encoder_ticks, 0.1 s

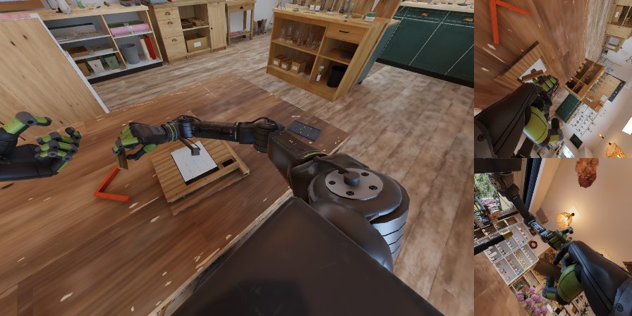R joints 62 31 -71 69 -1 66 54, 513 0 196, 11 95 -29, -33 31 89, 15, tips 18 26 107, 17 67 109, 6 45 63, -10 43 56, -22 42 51. L joints 120 51 -122 108 7 27 -108, 484 32 345, 0 -94 34, -34 32 88, 16, tips 17 -25 107, 17 -68 107, 7 -43 74, -10 -40 66, -21 -39 60. Torso joints 330. Base. Head -41 50. Camera 81 -51 535, 48 -43 -76, -66 -75 0
2753,2406,1237,2835,2038,2793,2657,15,18,26,107,17,67,109,6,45,63,-10,43,56,-22,42,51,3413,2624,661,3272,2132,2354,818,16,17,-25,107,17,-68,107,7,-43,74,-10,-40,66,-21,-39,60,330,0,0,2048,1577,2613

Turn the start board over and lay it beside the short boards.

2753,2406,1237,2835,2037,2793,2657,0,18,30,104,18,59,105,6,45,63,-10,42,57,-22,42,51,3414,2624,660,3272,2132,2354,819,16,17,-25,107,17,-68,108,7,-43,74,-10,-40,66,-21,-38,59,330,0,0,2048,1577,2613
